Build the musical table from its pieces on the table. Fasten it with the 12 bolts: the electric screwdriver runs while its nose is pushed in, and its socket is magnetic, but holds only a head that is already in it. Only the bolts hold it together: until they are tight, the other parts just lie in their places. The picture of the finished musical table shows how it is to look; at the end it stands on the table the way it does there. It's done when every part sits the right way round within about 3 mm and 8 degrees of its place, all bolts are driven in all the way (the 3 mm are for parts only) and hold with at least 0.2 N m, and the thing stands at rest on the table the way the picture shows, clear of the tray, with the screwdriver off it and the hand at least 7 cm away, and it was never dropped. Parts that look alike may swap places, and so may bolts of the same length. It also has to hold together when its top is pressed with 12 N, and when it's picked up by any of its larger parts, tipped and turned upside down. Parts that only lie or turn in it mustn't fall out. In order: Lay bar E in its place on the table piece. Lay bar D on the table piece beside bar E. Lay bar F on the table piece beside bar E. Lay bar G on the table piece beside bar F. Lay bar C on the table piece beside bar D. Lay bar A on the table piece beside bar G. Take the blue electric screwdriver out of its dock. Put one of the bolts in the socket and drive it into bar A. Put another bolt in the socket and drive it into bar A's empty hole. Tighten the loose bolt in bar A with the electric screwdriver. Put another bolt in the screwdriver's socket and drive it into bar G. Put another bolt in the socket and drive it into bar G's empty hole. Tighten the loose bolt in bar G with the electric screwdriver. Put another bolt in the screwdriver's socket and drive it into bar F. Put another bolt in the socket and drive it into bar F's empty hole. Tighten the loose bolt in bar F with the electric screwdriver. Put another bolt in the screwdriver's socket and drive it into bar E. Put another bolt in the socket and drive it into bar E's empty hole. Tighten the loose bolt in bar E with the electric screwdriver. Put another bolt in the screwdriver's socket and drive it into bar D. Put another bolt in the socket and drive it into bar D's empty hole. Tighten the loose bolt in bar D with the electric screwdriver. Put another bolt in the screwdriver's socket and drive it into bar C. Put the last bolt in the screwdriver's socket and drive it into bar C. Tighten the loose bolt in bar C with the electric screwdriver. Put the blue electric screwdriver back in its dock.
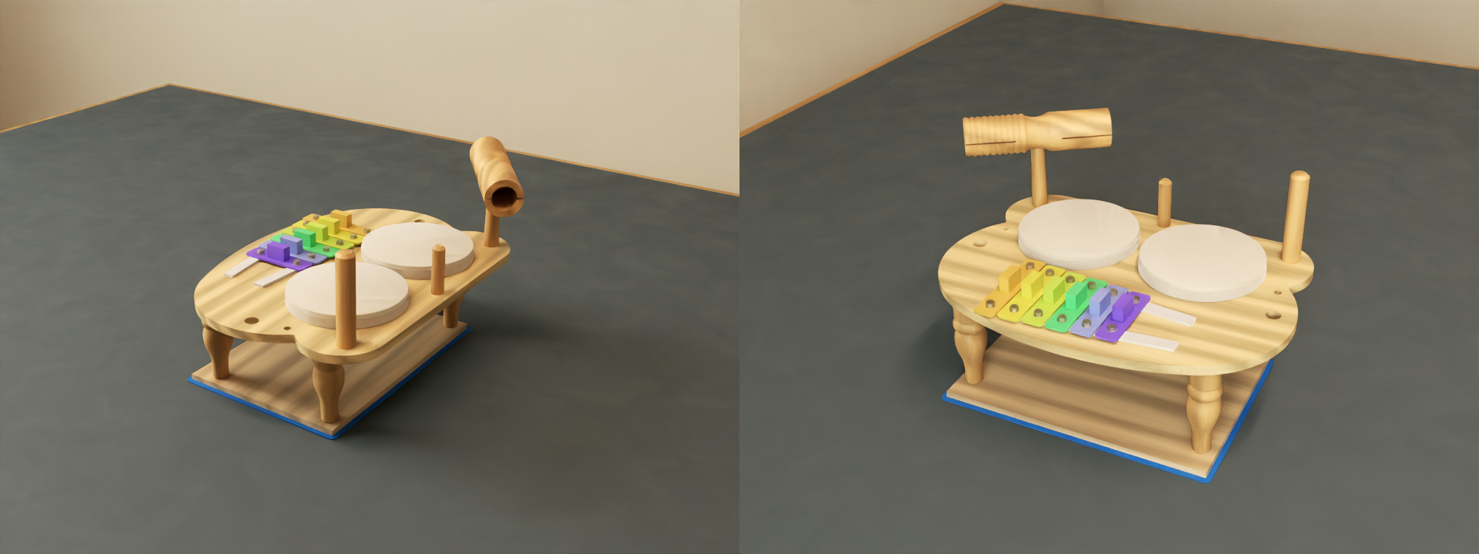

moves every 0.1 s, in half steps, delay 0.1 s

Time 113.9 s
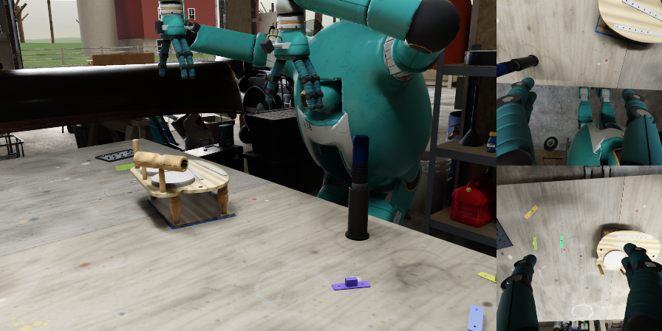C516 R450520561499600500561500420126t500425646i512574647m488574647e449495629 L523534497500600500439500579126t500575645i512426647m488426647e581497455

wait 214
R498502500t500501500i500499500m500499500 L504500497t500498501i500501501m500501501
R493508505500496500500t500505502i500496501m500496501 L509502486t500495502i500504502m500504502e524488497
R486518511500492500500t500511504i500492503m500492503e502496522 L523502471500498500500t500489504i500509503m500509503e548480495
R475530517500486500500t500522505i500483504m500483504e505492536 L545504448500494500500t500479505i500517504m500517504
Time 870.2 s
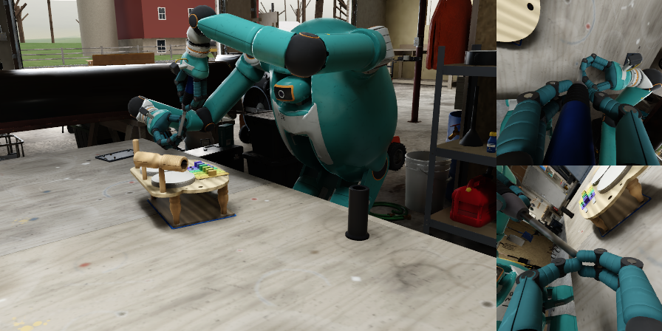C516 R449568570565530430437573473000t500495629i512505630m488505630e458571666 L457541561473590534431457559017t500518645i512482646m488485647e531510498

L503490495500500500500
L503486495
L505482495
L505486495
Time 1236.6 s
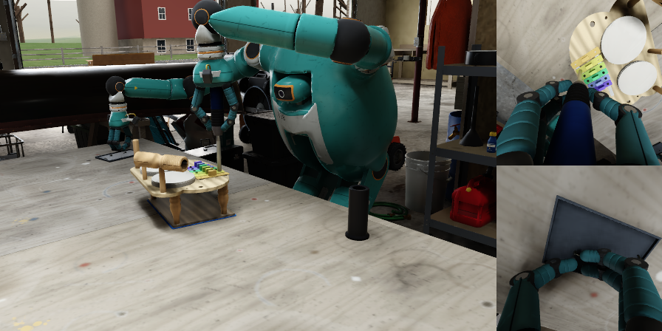C516 R383596650499600500467500406006t500488630i512511631m488511631e447544690 L481547503504600502401503515017t500518645i512482646m488486647e551503486

R498506500
hold
R500502500
hold
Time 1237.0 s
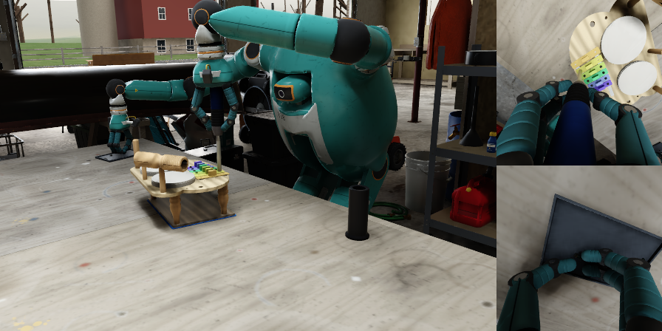C516 R383598650499600500467500405007t500487629i512511631m488511631e447544689 L481547503504600502401503515017t500518645i512482646m488486647e551503486

hold
hold
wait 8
R502500502
Rt500506500i500495500m500495500
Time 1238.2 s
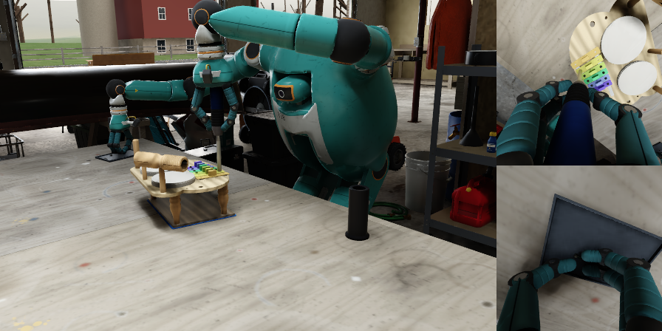C516 R384598650499600500467500405007t500487629i512511631m488511631e447544689 L481547503504600502401503515017t500518645i512482646m488486647e551503486

R500500502
Ri500495500m500495500
Rt500500499i500499500m500499500
Rt500501499i500498499m500498499
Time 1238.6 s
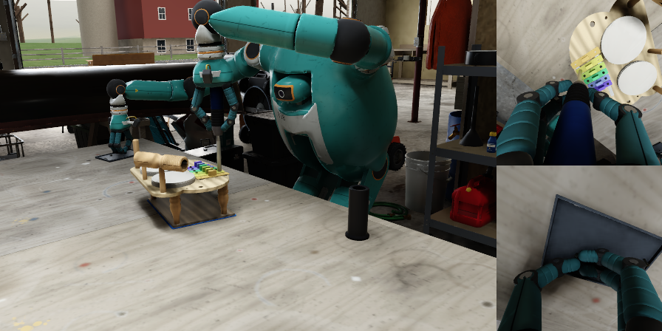C516 R383598650499600500467500405000t500493629i512506631m488507631e447544690 L481547503504600502401503515017t500518645i512482646m488486647e551503486

Rt500502499i500498499m500498499
hold
Rt500502499
Ri500498499m500498499
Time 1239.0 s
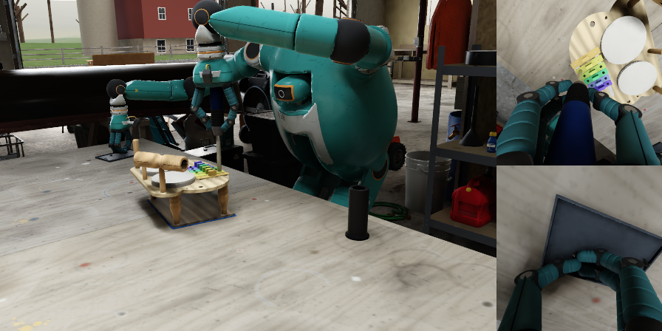C516 R383598650499600500467500405000t500494628i512505630m488505630e447544690 L481547503504600502401503515017t500518645i512482646m488486647e551503486

hold
R500496500
R500492500
R498484500
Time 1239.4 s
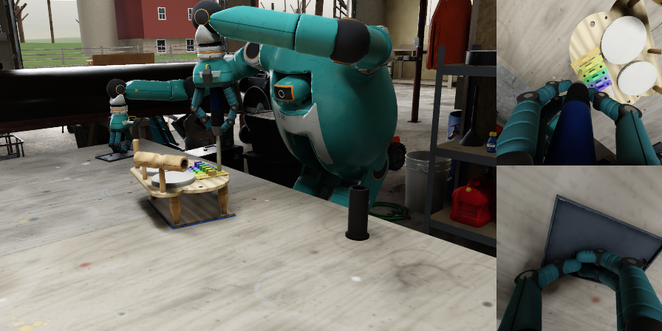C516 R383597650499600500467500405000t500494628i512504630m488504630e447544690 L481547503504600502401503515017t500518645i512482646m488486647e551503486

R498478502
R500476502
R500478500
R500486498
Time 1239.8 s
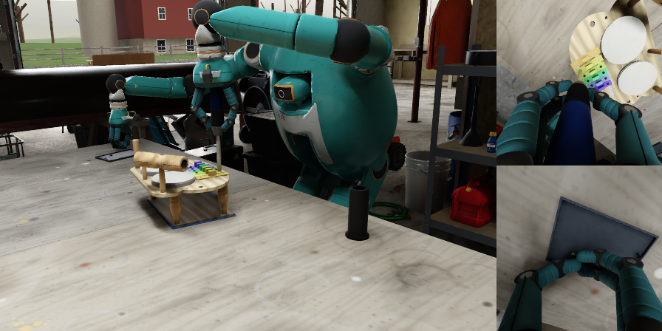C516 R383592651499600500467500406000t500494628i512504630m488504630e446542690 L481547503504600502401503515017t500518645i512482646m488486647e551503486

hold
R502500500
hold
hold
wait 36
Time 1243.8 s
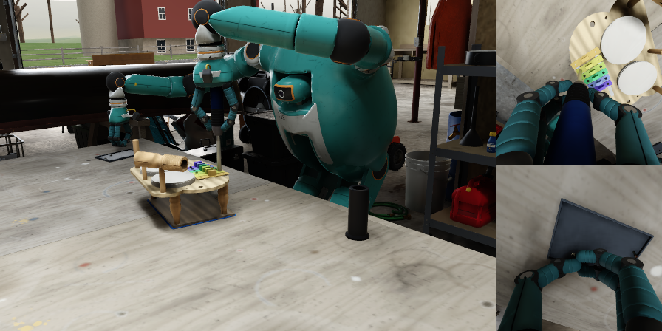C516 R383591650499600500467500405000t500494628i512504630m488504630e446542690 L481547503504600502401503515017t500518645i512482646m488486647e551503486

hold
hold
hold
hold
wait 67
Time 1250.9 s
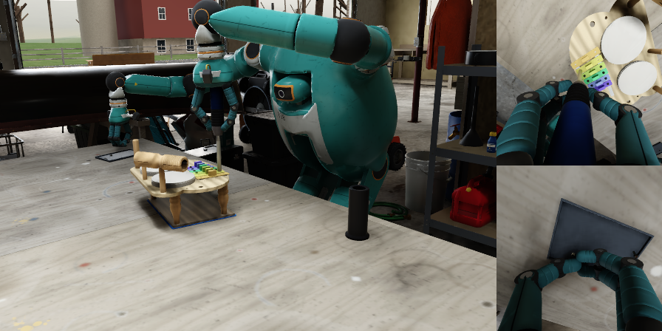C516 R383591650499600500467500405000t500494628i512504630m488504630e446542690 L481547503504600502401503515017t500518645i512482646m488486647e551503486

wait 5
R500496500500498500500 L500498500
R501488496500494498500 L500494500
R508480488495480497500 L500484498
R518476478491456494500 L500470498502500502500e504478499
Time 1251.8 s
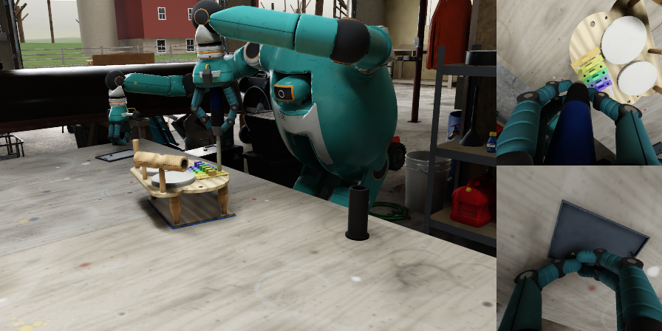C516 R384589649501600499474499403000t500494628i512504630m488504630e446541690 L481546503504600503401504515017t500518645i512482646m488486647e550503486

R528476468484434493500 L500462502503500504500e508466500
R533480459480422492500e497480507 L501464506505500505500
R534482457476416494500 L495468517507500507500e506478501
R538490456475412495500 L488488533509500506500
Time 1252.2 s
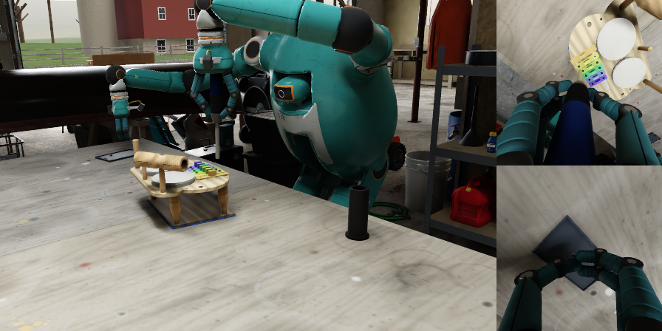C516 R392584639511598486537483409000t500494628i512504630m488504630e445538691 L480539506500600507401499515017t500518645i512482646m488486647e552497486

R538486456471412498500 L482488544507500507500
R538488456467414500500 L483494546507500507500
R536488456464414503500e498494500 L482492544507500507500
R536486456463416507500 L483494546507500507500
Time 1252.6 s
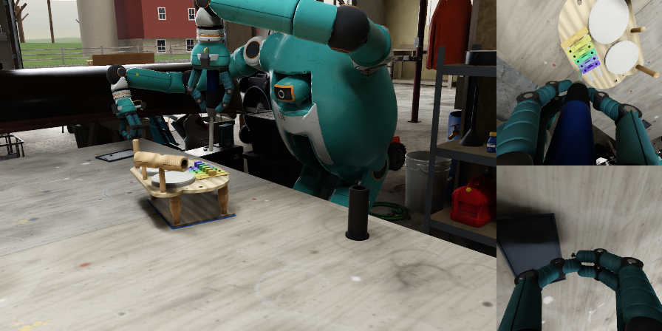C516 R401581629523594474584467457000t500494628i512504630m488504630e445538691 L476537516495599513401493514017t500518645i512482646m488486647e549497487

R536484456461418510500 L483494548508500509500
R540486453458420512500 L483496546508500509500
R539486451456422515500 L480496545509500506500
R540486455454422517500 L480498545509500506500
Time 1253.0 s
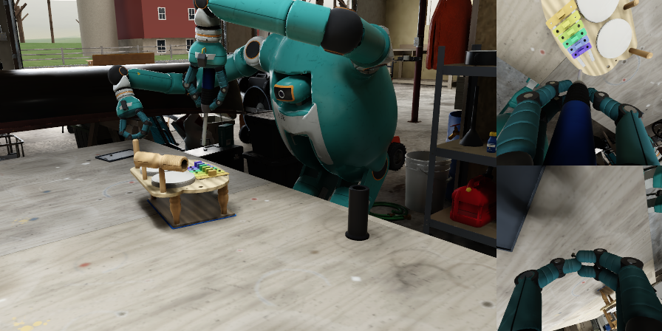C516 R410578618533586462594473522000t500494628i512504630m488504630e445541689 L472536526489598519402487514017t500518645i512482646m488486647e546498488

R539486458451424520500e507530484 L480500543507500507500
R540488457447426521500 L480500543507500507500
R540490455445430523500 L480498545508500509500
R538492456444432527500 L482496542508500509500
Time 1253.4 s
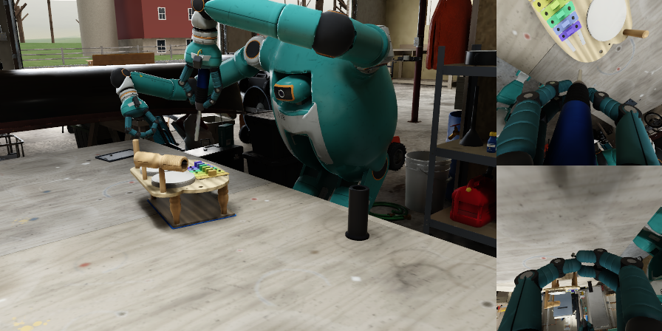C516 R418575608544576451568508573000t500494628i512504630m488504630e447547686 L468537536484596525403480513017t500518645i512482646m488486647e543500490

R536490456443434530500 L482492542507500507500
R534486457441436530500 L480494545507500507500
R534484457439440532500t500501500e513540471 L478496545507500507500
R536486456438444535500 L481498547508500509500
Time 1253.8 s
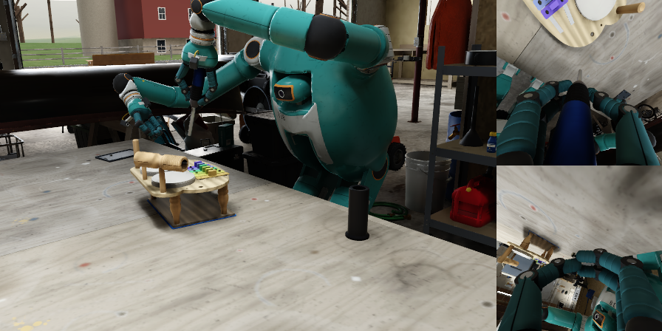C516 R425572600551565444528550582000t500494628i512504630m488504630e449555681 L464536545480593530404475512017t500518645i512482646m488486647e538501492

R538488454436446537500 L481498547508500509500
R538488454432448538500 L480498545507500507500
R536490454430452538500 L482498542507500507500
R536492454430456540500 L483500538507500507500
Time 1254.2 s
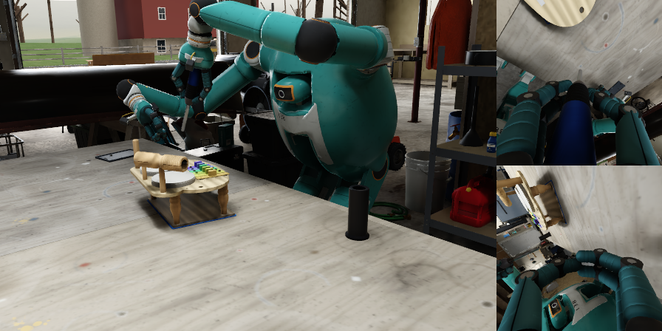C516 R435569588559548435475587542000t500494628i512504630m488504630e453563674 L459535556474590535406469510017t500518645i512482646m488486647e534503495

R540490453431460542500e527540460 L486502531505500505500
R539490451429464545500 L488506523503500504500
R538492454433468542500 L494510513
R537494458445476533500 L497508507
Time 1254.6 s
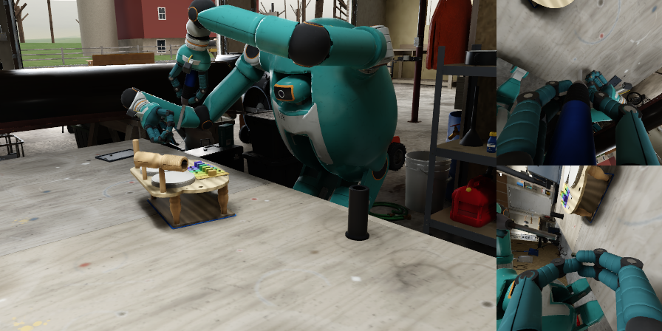C516 R443567577564534431443581487000t500495628i512504630m488504630e458571665 L457537560472589537406467509017t500518645i512482646m488486647e532505497

R531496463460484524500 L499504504
R529504470478492513500
R524508475 L502500500
R517508482500500502500
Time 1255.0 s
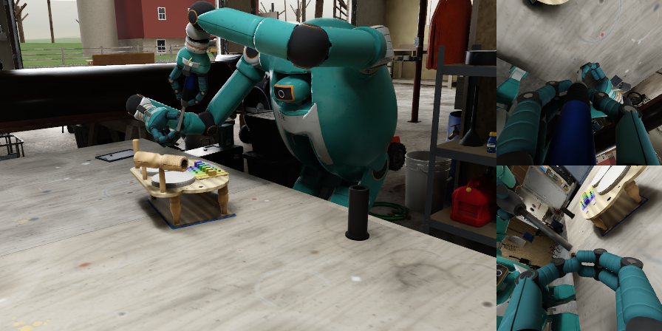C516 R449568571565529430438573473000t500495628i512504630m488504630e462575661 L457538561472589537406467509017t500518645i512482646m488486647e532505497

R508504490
hold
hold
hold
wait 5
